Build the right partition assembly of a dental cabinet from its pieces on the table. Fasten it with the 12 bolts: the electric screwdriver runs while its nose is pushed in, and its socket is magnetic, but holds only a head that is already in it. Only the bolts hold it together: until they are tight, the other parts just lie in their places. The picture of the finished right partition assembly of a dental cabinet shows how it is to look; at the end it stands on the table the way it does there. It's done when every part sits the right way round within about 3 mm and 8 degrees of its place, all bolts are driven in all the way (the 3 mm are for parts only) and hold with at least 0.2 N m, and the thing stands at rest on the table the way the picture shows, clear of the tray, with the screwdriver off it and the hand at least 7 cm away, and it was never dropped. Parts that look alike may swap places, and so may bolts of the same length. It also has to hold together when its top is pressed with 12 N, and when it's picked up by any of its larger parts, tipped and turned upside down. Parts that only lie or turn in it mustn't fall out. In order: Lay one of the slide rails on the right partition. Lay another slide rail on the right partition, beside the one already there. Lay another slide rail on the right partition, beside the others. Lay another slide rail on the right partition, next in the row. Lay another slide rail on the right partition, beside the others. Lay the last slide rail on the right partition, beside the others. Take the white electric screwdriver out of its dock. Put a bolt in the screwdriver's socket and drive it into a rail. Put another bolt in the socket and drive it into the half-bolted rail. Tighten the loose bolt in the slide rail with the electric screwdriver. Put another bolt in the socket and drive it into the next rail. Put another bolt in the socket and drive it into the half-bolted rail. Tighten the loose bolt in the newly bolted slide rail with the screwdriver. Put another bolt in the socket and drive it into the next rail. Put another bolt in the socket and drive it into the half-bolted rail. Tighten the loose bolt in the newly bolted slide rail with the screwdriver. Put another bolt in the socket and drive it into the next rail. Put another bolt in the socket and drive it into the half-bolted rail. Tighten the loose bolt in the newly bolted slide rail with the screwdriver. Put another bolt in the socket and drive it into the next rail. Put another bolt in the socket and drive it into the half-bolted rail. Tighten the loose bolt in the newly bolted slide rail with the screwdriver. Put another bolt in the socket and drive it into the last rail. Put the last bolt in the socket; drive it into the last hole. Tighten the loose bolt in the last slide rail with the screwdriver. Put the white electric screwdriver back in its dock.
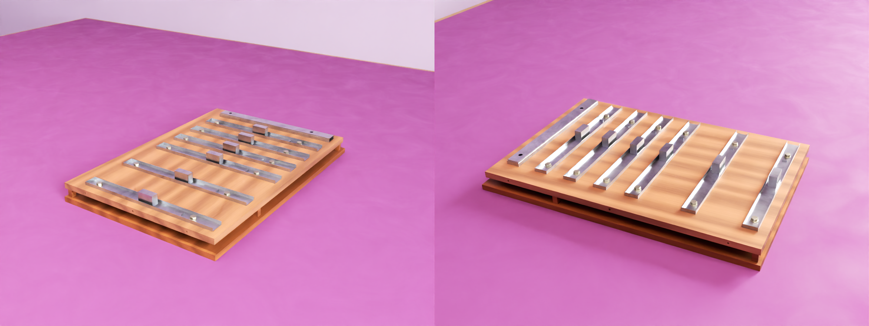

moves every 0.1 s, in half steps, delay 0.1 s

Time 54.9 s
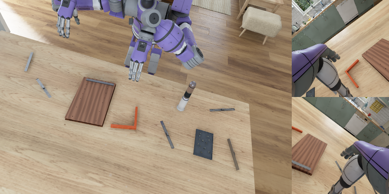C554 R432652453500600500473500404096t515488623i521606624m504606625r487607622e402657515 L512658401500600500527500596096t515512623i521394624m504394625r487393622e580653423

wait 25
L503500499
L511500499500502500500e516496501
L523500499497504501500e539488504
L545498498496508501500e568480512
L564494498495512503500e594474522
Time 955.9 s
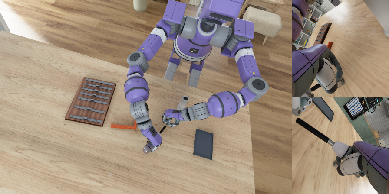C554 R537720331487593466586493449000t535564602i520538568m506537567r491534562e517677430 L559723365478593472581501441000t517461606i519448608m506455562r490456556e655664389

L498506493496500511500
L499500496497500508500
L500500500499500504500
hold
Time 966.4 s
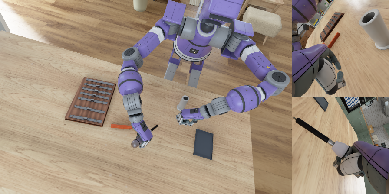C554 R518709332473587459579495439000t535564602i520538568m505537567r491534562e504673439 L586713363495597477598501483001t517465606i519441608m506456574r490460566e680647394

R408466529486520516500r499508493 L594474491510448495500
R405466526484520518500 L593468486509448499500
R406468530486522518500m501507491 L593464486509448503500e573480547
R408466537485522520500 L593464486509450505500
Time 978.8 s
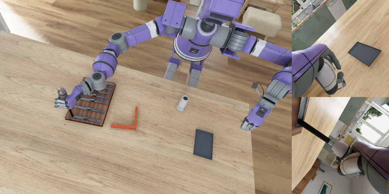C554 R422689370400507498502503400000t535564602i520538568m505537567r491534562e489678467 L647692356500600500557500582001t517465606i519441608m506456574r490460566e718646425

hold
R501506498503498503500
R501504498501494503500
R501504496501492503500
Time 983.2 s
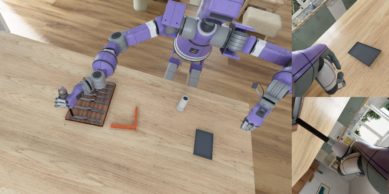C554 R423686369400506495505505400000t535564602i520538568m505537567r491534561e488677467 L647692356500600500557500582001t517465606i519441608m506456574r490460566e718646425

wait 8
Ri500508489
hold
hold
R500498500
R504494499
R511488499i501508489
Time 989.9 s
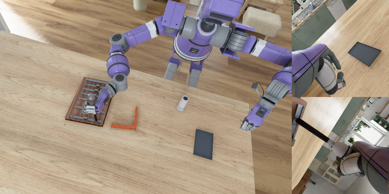C554 R453687363402505483518505402000t535564602i520538568m505537567r491534562e489681469 L647692355500600500557500582001t517465606i519441608m506456574r490460566e718646425

R500504500
R500498500i500509490
hold
hold
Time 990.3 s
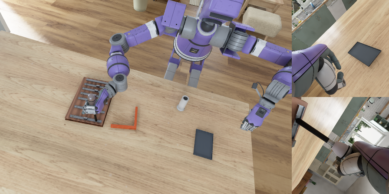C554 R453688362402505483518505402000t535564602i520538568m505537567r490534562e489681469 L647692355500600500557500582001t517465606i519441608m506456574r490460566e718646425

hold
Ri501508489
hold
hold
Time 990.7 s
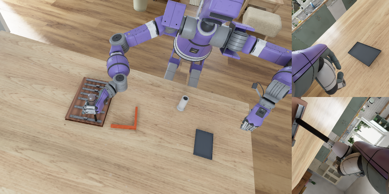C554 R453687362402505483518505402000t535564602i520538568m505537567r490534562e489681469 L647692355500600500557500582001t517465606i519441608m506456574r490460566e718646425

hold
R500502500m500507493
R499504502
R499506502i502508489
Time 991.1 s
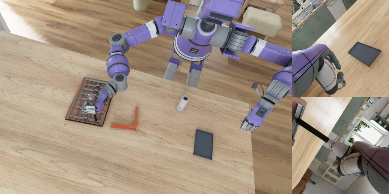C554 R453688363402505483518505402000t535564602i520538568m505537568r490534562e489681469 L647692355500600500557500582001t517465606i519441608m506456574r490460566e718646425

R497504501
R497506501
R498508499
Rm500507492
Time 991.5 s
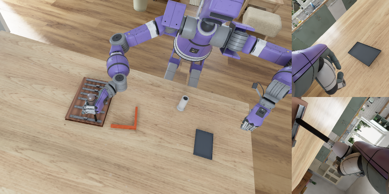C554 R453688363402506483518504402000t535564602i520538568m505537568r490534562e489681469 L647692356500600500557500582001t517465606i519441608m506456574r490460566e718646425

R500508500
hold
Ri501508489
hold
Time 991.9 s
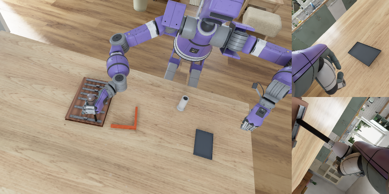C554 R453689363402506483518504402000t535564602i520538568m505537567r490534562e489681469 L647692356500600500557500582001t517465606i519441608m506456574r490460566e718646425

hold
hold
R501506503
hold
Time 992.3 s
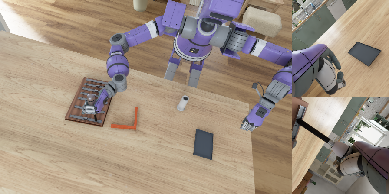C554 R453689363402506483518504402000t535564602i520538568m505537567r490534562e489681469 L647692356500600500557500582001t517465606i519441608m506456574r490460566e718646425

R500508500
hold
hold
Rr500508493
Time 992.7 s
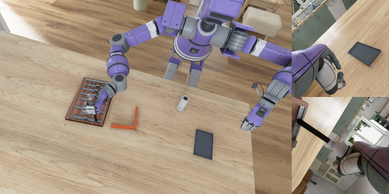C554 R453689363402506483518504402000t535564602i520538568m505537567r490534562e489681469 L647692356500600500557500582001t517465606i519441608m506456574r490460566e718646425

R500508500
hold
hold
hold
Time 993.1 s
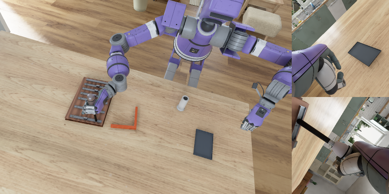C554 R453689363402506483518504402000t535564602i520538568m505537567r491534562e489681469 L647692356500600500557500582001t517465606i519441608m506456574r490460566e718646425

hold
hold
hold
hold
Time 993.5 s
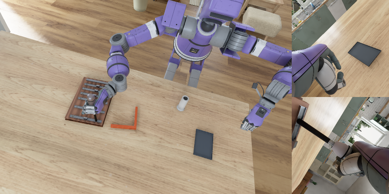C554 R453689363402506483518504402000t535564602i520538568m505537567r491534562e489681469 L647692356500600500557500582001t517465606i519441608m506456574r490460566e718646425

Rr499508493
hold
hold
Rm500507491
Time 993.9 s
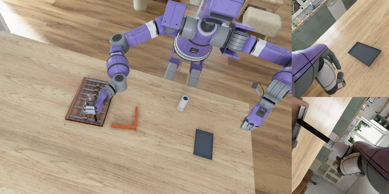C554 R453689363402506483518504402000t535564602i520538568m505537567r491534562e489681469 L647692356500600500557500582001t517465606i519441608m506456574r490460566e718646425

hold
R500508500
hold
R500508500
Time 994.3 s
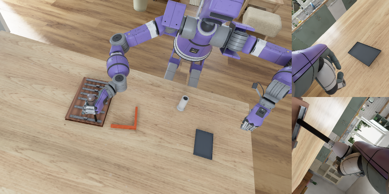C554 R453689363402506483518504402000t535564602i520538568m505537567r491534562e489681469 L647692356500600500557500582001t517465606i519441608m506456574r490460566e718646425

hold
hold
hold
hold
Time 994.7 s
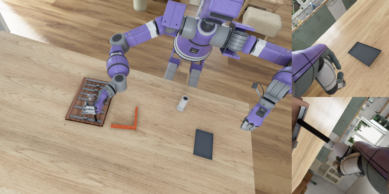C554 R453689363402506483518504402000t535564602i520538568m505537567r491534562e489681469 L647692356500600500557500582001t517465606i519441608m506456574r490460566e718646425

hold
Rm500507492
hold
hold
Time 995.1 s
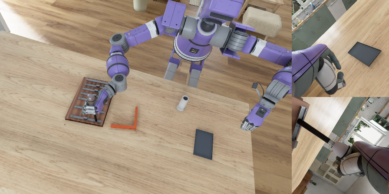C554 R453689363402506482518504402000t535564602i520538568m505537567r491534562e489681469 L647692356500600500557500582001t517465606i519441608m506456574r490460566e718646425

R499508497502498501500i500508489
R501506496501494503500
R501504496501492503500
R501504498501494503500i501508489
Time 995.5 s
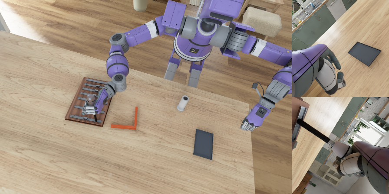C554 R453689362402507479521504402000t535564602i519538568m505537567r491534562e489681470 L647692356500600500557500582001t517465606i519441608m506456574r490460566e718646425

R501504496501494503500
hold
R500502500
R502498501
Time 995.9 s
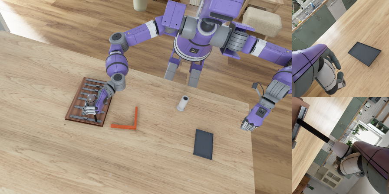C554 R453689362403506477523505403000t535564602i520538568m505537567r491534562e489680470 L647692356500600500557500582001t517465606i519441608m506456574r490460566e718646425

R503494499
R503488499
R503484499
R502484501i502508489
